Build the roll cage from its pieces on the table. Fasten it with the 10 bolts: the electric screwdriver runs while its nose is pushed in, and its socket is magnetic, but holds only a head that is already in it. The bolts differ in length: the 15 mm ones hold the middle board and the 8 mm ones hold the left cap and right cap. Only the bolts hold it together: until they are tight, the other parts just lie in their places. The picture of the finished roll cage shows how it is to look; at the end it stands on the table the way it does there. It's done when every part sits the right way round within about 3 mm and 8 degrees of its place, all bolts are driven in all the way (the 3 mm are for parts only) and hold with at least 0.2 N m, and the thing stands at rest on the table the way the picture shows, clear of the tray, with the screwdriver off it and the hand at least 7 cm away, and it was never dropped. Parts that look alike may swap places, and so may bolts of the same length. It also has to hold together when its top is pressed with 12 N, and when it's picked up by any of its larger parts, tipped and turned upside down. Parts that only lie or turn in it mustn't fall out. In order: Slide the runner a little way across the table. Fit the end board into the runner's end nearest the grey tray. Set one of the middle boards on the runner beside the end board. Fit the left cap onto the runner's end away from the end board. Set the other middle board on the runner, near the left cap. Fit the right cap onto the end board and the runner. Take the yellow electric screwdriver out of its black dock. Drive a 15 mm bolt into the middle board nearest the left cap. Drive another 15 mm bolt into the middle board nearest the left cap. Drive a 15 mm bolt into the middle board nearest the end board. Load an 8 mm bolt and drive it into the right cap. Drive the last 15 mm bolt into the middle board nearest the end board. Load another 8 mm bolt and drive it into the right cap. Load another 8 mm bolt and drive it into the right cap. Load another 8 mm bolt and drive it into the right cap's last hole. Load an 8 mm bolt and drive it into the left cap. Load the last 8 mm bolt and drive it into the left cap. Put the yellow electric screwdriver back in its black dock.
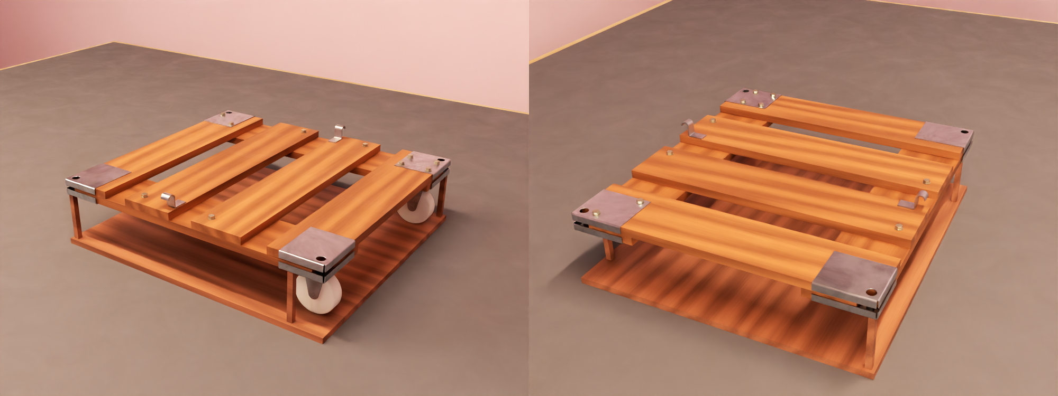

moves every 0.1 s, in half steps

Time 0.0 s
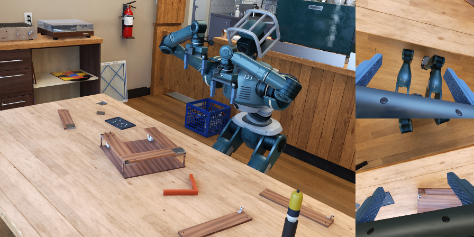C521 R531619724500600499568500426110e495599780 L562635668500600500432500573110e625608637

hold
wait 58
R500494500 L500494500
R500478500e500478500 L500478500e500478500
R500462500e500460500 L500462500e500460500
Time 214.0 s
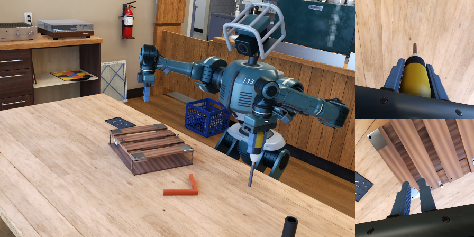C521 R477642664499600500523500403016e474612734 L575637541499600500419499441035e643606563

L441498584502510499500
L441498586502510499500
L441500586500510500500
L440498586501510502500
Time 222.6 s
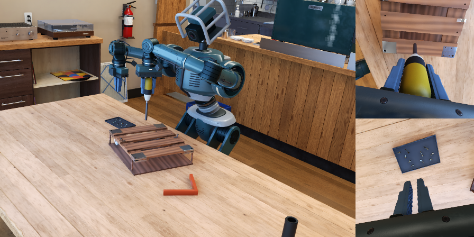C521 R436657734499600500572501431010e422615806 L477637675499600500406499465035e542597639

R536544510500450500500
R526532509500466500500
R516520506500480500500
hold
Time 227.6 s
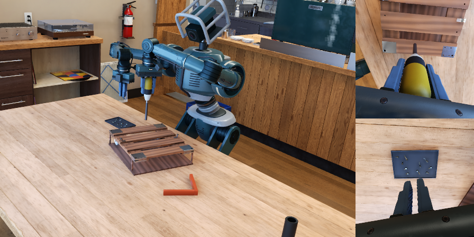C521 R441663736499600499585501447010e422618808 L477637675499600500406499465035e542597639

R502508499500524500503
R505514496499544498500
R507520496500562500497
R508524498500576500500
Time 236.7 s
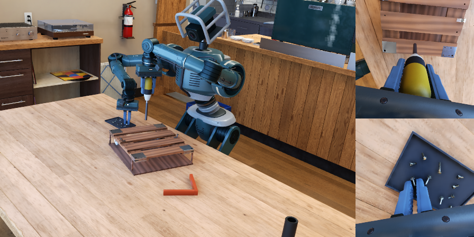C521 R449701733499600500400499500008e422633802 L477637675499600500406499465035e542596639

R500506500
R500500500
hold
L500500500
hold
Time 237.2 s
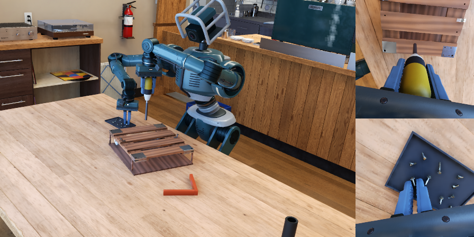C521 R449701733499600500400499500008e422633802 L477637675499600500406499465035e542597639

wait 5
R500500500500500500492
hold
hold
hold
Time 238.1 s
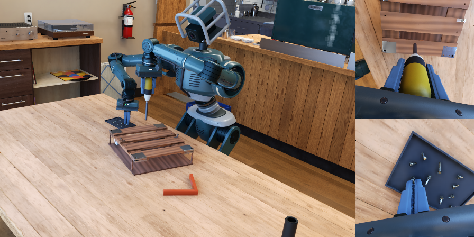C521 R449701733499600500400499500002e422633802 L477637675499600500406499465035e542597639

hold
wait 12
R500498500
R500492500
R500480500
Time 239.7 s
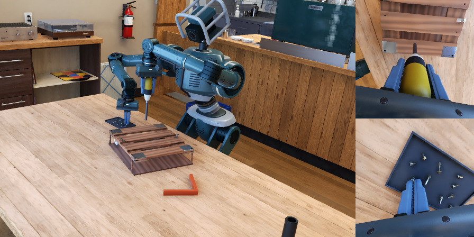C521 R449700733499600500400499500002e422633802 L477637675499600500406499465035e542597639

R501468498497498497500
R502460491492496494500
R505460480481488485500
R508466464471480477500
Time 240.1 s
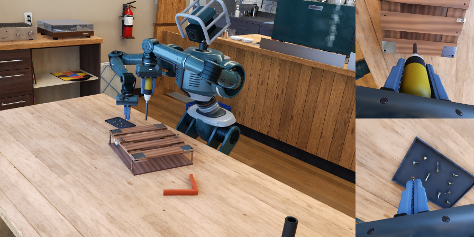C521 R449693731503600496400502498002e422630805 L477637675499600500406499465035e542597639

R511476453458474469500
R515482444448470465500 L498498501
R516484439439468463500 L495498504
R517482437434468465500 L490498509
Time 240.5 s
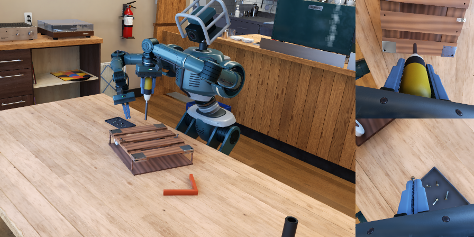C521 R452688719532588464407522470002e425633814 L477637675499600500406499465035e542597639

R515482437433472469500 L479496523
R514480440433476471500 L469496536
R511480443432480474500 L459496545
R507480446431484478500 L452496549502500499500
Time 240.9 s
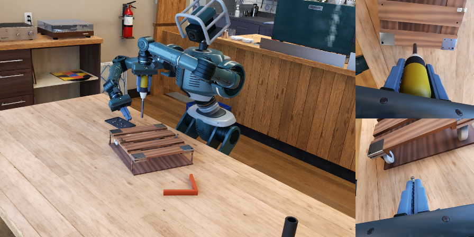C521 R455684707557554438420519443002e427641815 L471636682499600500406499465035e535596644

R505480453436488481500 L448496550
R505482461443490483500 L448496550
R502486472459494489500 L455496544500500500500
R501492483475498493500 L463496538
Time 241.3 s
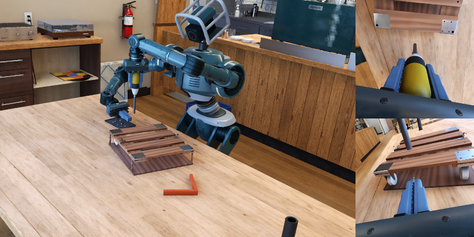C521 R456680699566519428426503433002e431655811 L460636692500600501407500465035e524595653

R502496491487498498500 L475498528
L484498517
L492498509
hold
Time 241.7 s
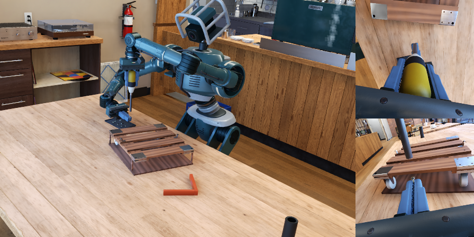C521 R456680697567514427427500432002e432658810 L456636696500600501406500465035e520595658

hold
hold
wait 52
L500500500
L501502502
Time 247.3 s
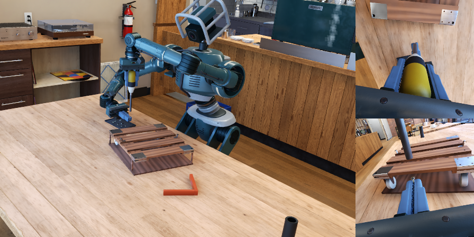C521 R456680697567515428427500432002e432658810 L456636696500600501406500465035e520595658

L499508504
L498514507
L498518507
L497518505
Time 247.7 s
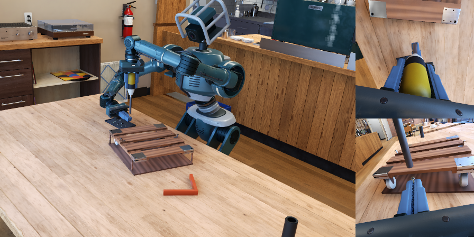C521 R456680697567515428427500432002e432658810 L456639697500600501407500464035e519596658

L497514505
L497508505
R500498500
L500500500
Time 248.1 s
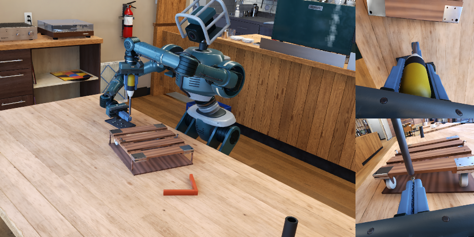C521 R456680697567515428427500432002e432658810 L455641698500600501406500465035e518597658

hold
hold
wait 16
L500502500
L500506500
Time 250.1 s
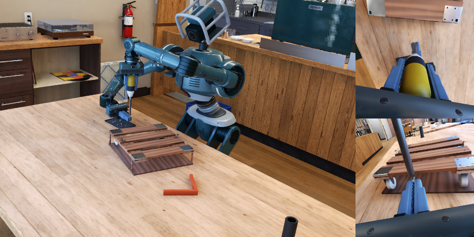C521 R456680697567515428427500432002e432658810 L455642698500600501406500465035e518598658

L500508500
L500506500
hold
L502502499
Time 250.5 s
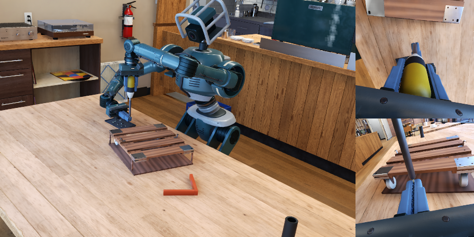C521 R456680697567515428427500432002e432658810 L455643698500600501406500465035e518598658

L502504499500510500500
L502504499500526500500
L502502501499536498500
L501500502499540498500
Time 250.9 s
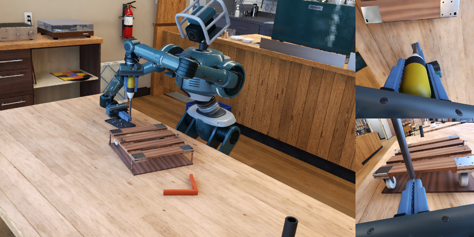C521 R456680697567515428427500432002e432658810 L456643698500600501402500479035e518599657

L499500502500540500500
L498502501500540500500
L500502500500540500500
L502502499500540500500
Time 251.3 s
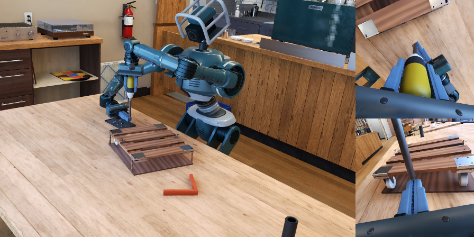C521 R456680697567515428427500432001e432658810 L456644698501600500401501512035e517600658

L502500499500540500500
L502500499500540500500
L500500500500540500500
L500502500500538500500
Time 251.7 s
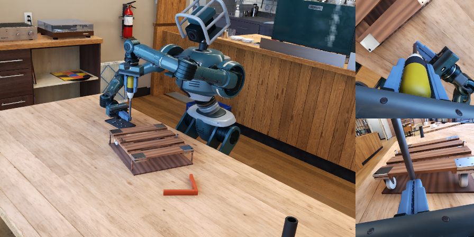C521 R456679697567515428427500432002e432658810 L456644698501600500409501541035e517601657

L500500500500538500500
L500500500500540500500
L500500500500540500500
L500500500500540500500
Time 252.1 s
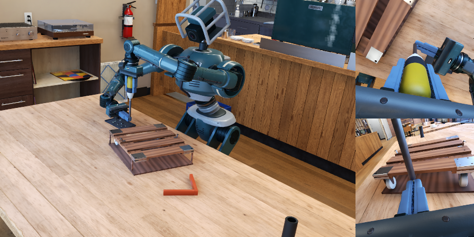C521 R456680697567515427427500432001e432658810 L456644698501600500424501565035e517602657

L502500499500540500500
L502500499500540500500
L499500498500538500500
L499500498500538500500
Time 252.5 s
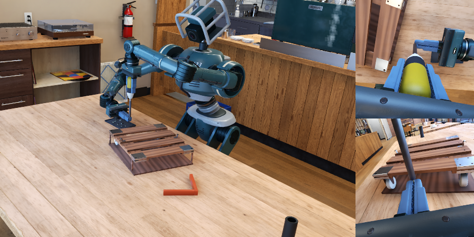C521 R456680697567515427427500432002e432658810 L456644698501600500446501584035e517603657

L500502500500540500500
L500502500500540500500
L500500500500530500500
hold
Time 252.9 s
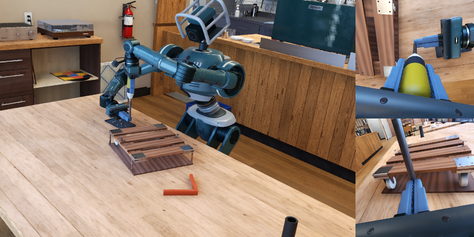C521 R456680697567515428427500432002e432658810 L456644698502600500468501595035e516604657

hold
hold
hold
Le499512496
hold
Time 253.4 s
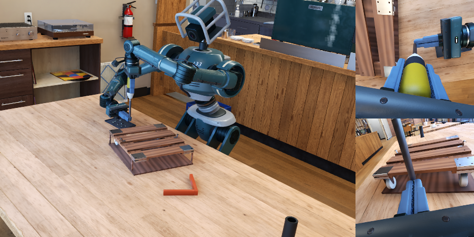C521 R456680697567515428427500432002e432657810 L456644698501600500468501595035e516605657

hold
hold
L500500500
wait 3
R500498500500500500515
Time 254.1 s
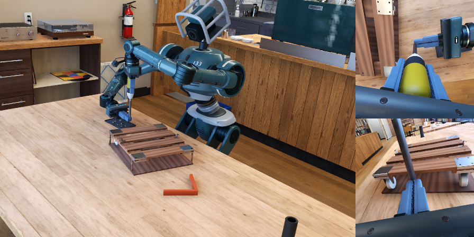C521 R456680697567515428427500432002e432657810 L456644698502600500468501595035e516606657

R500500500500500500507
hold
R501502502
R499500502
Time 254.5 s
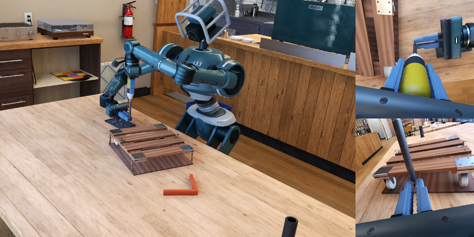C521 R456680697567515428427500432008e432657810 L456644698501600500468501595035e516606657

R494498508
R487498514 L499498498
R481498522504502499500 L500496492500498500500e507490496
R479500529513502501500 L501494481500494500500e514482492
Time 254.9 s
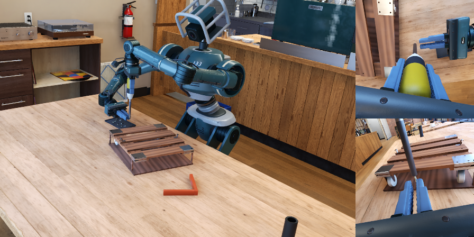C521 R453679701567516427426502433008e432656812 L456644697501600500467501594035e516605657

R479502535528504502500 L505490465501488502500
R483506540545508504500 L505486446499480502500e524484476
R487510541560514506500 L505480424500470500500
R491512540569518507500 L507476408500466500500
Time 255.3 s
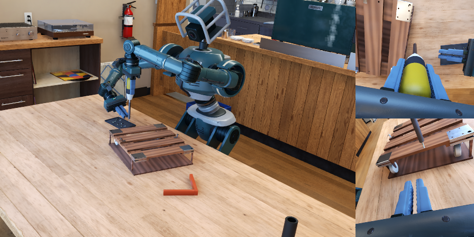C521 R450681709561543433421521442008e430644818 L457641684501600500451500587035e521602652

R490514538569524509500 L507478402500464500500
R491512540569528509500 L507480402498468501500
R489512543568532512500 L506486407498474501500
R488512545567536514500 L507492408498482501500
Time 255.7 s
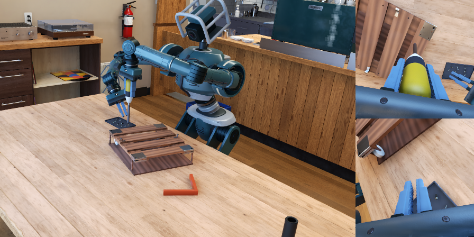C521 R448683718543576451410535475008e427634819 L458638664501600500434501575035e528601647

R487512543561540518500 L508498406500490500500
R489510543558542521500 L510504405500494500500
R490508545557546525500 L509508402
R492508544554546528500 L509508402
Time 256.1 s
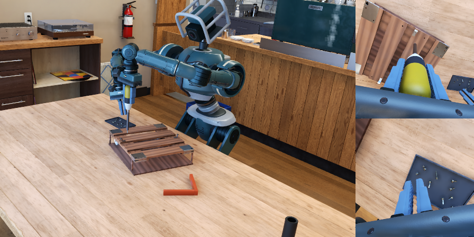C521 R445685726521594474404525513008e425630815 L460639646501600500431500572035e532602643

R492512538546542528500 L507508410
R492518531536534523500e487494454 L507508429
R494524523523524516500 L503504453
R498524513513514509500 L502500477
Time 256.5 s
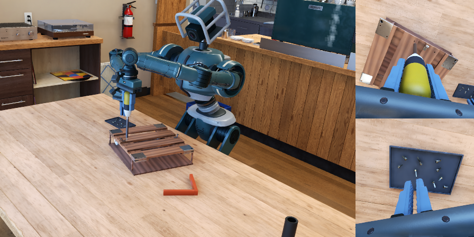C521 R444689733500600498409501542008e422629806 L461641630501600500431501572035e533604642

R502522506 L500498492
R502516501502502501500
R500510500
hold
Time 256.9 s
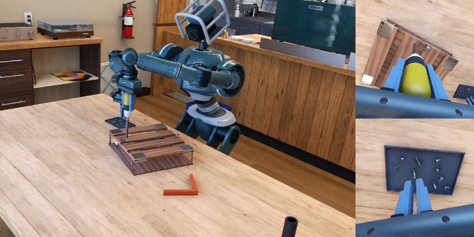C521 R444692733499600500410499543008e422630805 L461641629501600500431501572035e532604642

R500500500
hold
hold
hold
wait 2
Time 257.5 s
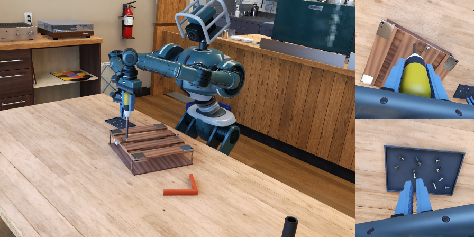C521 R444692733499600500410499543008e422630805 L461641629501600500431501572035e532604642

hold
hold
hold
hold
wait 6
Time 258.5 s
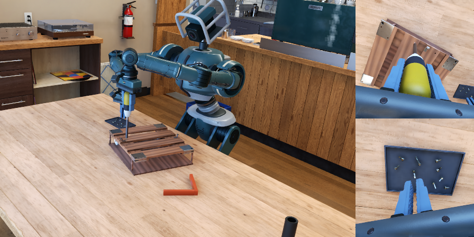C521 R444692733499600500410499543008e422630805 L461641629501600500431501572035e532604642

hold
hold
hold
hold
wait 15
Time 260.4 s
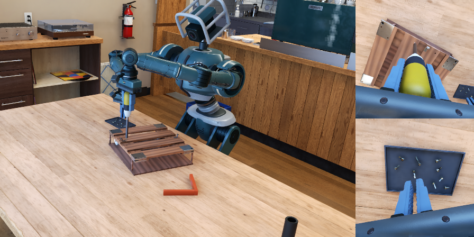C521 R444692733499600500410499543008e422630805 L461641629501600500431501572035e532604642

hold
hold
hold
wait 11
R500504500
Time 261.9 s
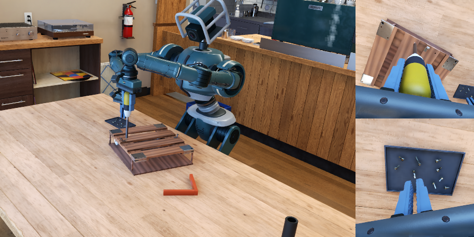C521 R444692733499600500410499543008e422630805 L461641629501600500431501572035e532604642

R498510501500504500500 L500500500
R498518501500508500500 L501504502
R500526500500510500500 L501510502
R501526502499508498500 L501514502
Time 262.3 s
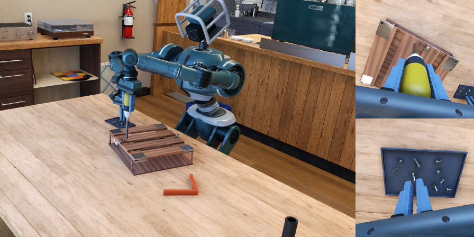C521 R444696733499600500412499547008e422632805 L461642629501600500431501572035e533604642

R501520502499506498500 L501516502
R501510502498504501500 L501512502
R500504500 L502508501
hold
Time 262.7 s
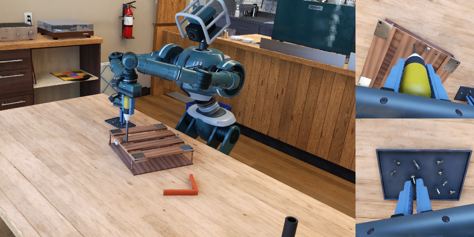C521 R444698733500600499413500550008e423633805 L461645630501600500431501572035e533606641

R500500500 L500500500
hold
hold
hold
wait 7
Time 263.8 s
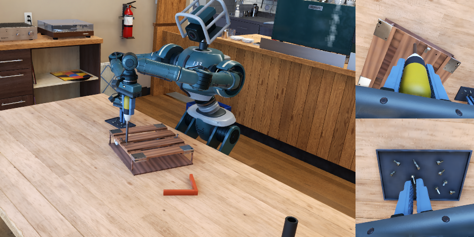C521 R444698733500600499413500550008e423633805 L461645630501600500431501572035e533606641

hold
hold
hold
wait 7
R500502500
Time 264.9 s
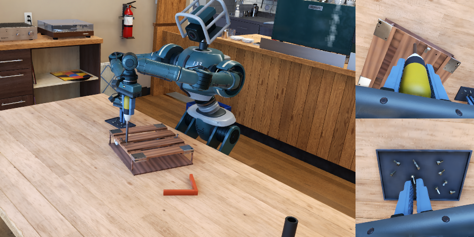C521 R444698733500600499413500550008e423633805 L461645630501600500431501572035e533606641

R500504500 L502500501
R500508500 L502502501
R500510500 L500502500
R500508500 L499502498
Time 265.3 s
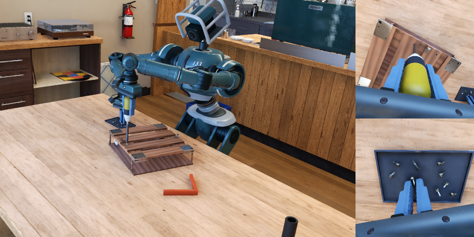C521 R443700733499600499413500550008e423633805 L461646630501600500431501572035e534606641

R500504500
L502500499
L501500502
R500500500500500500492
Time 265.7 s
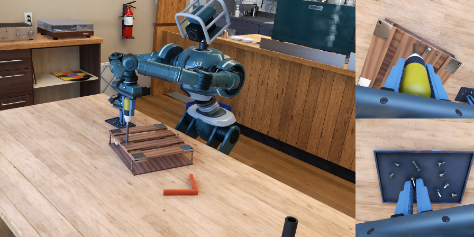C521 R443700733499600499413500550008e423633805 L461647630501600500431501572035e534607641

hold
L498498501
L500500500
hold
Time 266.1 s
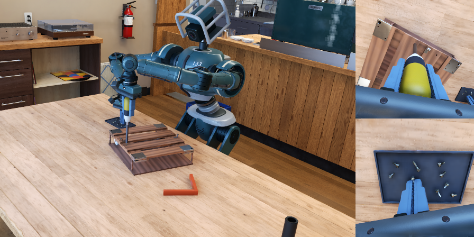C521 R443700733500600499413500550002e423633805 L461647630501600500431501572035e534607641

hold
hold
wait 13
L500504500
L501508502
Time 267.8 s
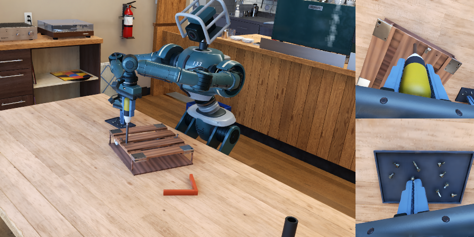C521 R443700733500600499413500550002e423633805 L461648630501600500431501572035e534607641

L500512500
L500510500
L500512500
L500514500
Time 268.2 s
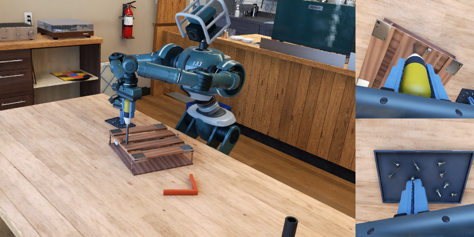C521 R443700733499600499413500550002e423633805 L461649630501600499431501572035e534608640

hold
hold
L499510498
hold
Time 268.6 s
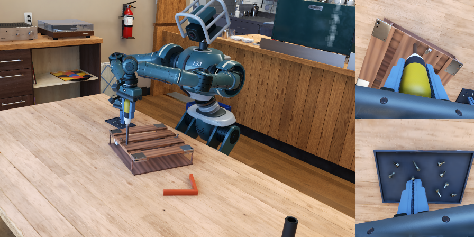C521 R443700733499600499413500550002e423633805 L461649630500600500431501572035e534608640

L502512499
hold
L501510502
L499510502
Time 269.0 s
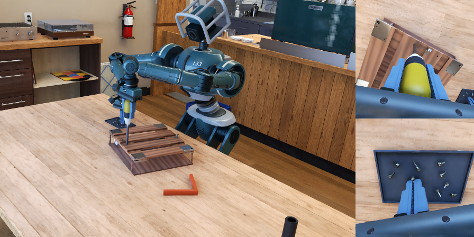C521 R443700733499600499413500550002e423633805 L462650630500600499431500572035e535608640

L496512501
R500500500
hold
L500510500
